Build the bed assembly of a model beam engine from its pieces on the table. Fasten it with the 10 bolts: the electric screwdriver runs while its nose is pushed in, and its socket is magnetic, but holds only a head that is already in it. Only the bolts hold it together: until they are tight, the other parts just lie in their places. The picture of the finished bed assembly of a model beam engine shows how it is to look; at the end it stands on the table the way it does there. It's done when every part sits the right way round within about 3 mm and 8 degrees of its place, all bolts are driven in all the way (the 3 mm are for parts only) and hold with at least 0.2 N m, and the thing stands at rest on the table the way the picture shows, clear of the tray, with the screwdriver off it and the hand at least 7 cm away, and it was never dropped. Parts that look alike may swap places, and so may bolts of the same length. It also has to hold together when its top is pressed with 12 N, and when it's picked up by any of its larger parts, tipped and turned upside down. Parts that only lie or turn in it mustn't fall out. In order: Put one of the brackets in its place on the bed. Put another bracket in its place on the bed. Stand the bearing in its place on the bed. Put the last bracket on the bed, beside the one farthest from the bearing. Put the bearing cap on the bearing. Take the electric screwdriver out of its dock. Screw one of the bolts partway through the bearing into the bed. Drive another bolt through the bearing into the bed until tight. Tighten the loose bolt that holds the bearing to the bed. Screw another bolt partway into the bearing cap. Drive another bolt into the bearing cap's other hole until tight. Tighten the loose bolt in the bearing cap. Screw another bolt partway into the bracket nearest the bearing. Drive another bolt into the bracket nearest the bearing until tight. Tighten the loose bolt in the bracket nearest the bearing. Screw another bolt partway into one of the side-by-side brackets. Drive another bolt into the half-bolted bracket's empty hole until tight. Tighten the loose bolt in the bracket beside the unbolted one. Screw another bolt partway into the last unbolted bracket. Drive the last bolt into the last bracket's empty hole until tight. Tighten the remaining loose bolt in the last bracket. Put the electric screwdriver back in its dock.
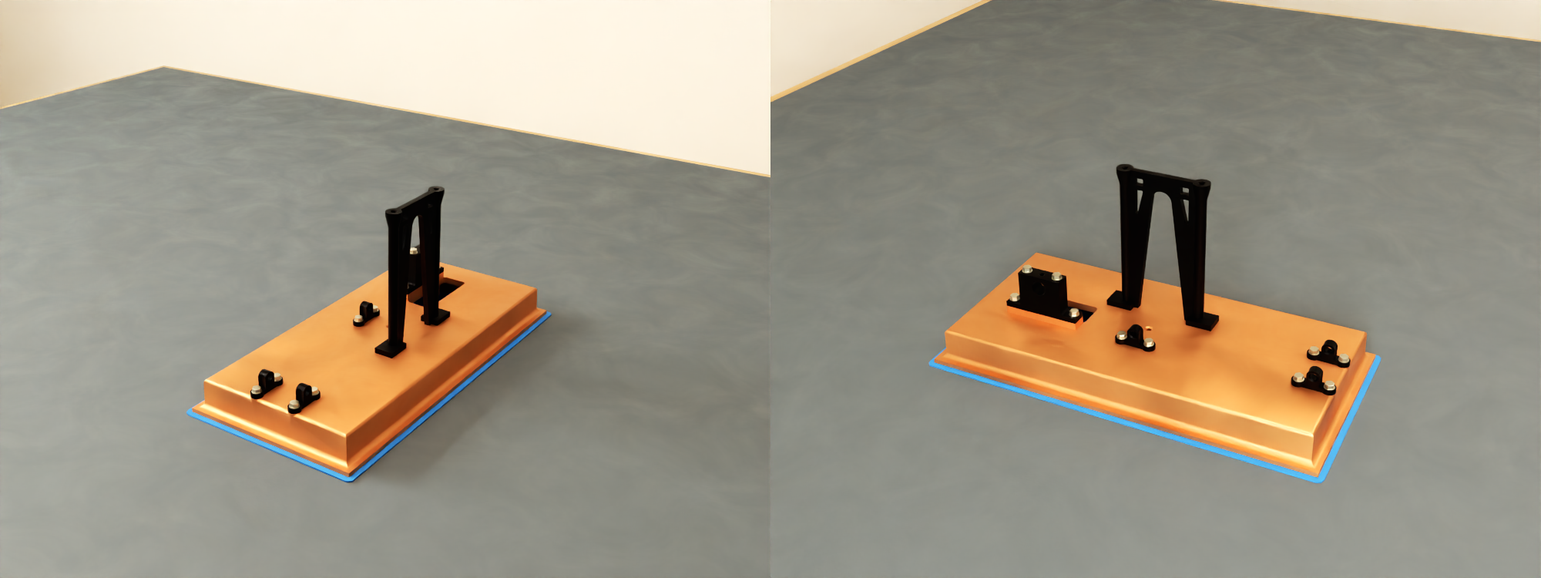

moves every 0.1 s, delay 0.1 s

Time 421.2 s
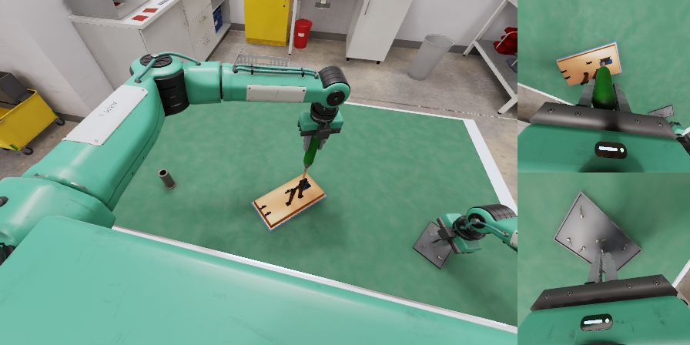C555 R651684309500600500506500400007e659574234 L542625366501600503599499512033e449560351

R499502500
R500501500501500500500
R500501500
R500502499
R499502499
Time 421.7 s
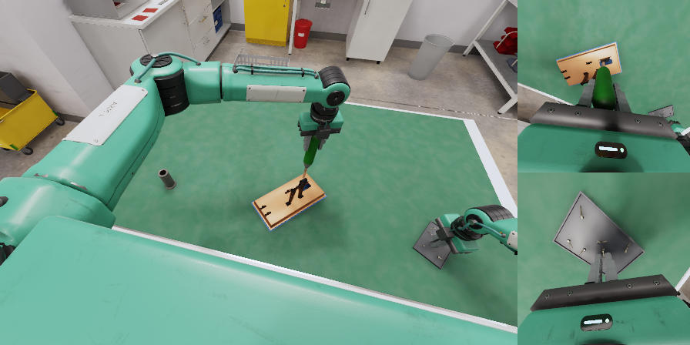C555 R652686310500600501505501400007e659575235 L542625366501600503599499512033e449560351

R499502499
R499501500
R499501499
R499500499
R499500499
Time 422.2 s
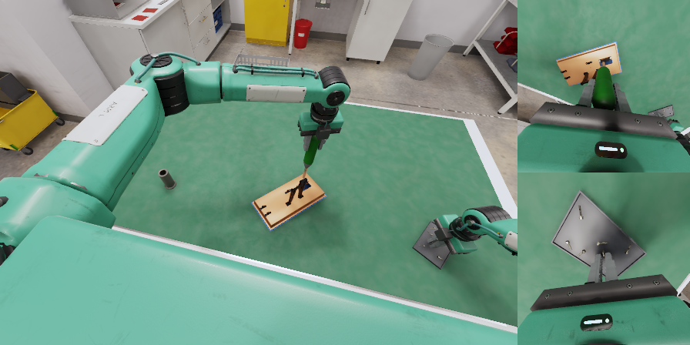C555 R652687310500600500505500400007e658576235 L542625366501600503599499512033e449560351

hold
hold
R499499499
R499500499
R499501499
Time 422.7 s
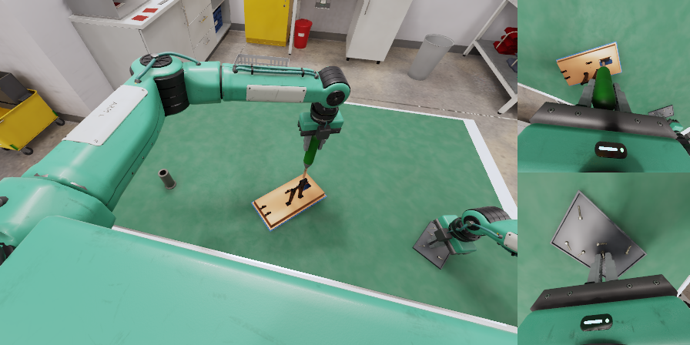C555 R652688310500600501505501400007e658576235 L542625366501600503599499512033e449560351

hold
R499500499
R499498499
hold
hold
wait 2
